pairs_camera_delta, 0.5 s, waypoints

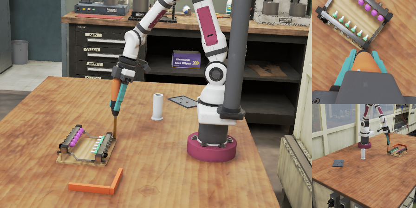R -144 6 1592, -30 94 17, -45 -30 84, 32. Camera 652, 5 -95 -31

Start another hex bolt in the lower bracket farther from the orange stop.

position x=+0 y=+2 z=+1 rotation rx=+0.2 ry=-0.1 rz=+0.1 grip=-32
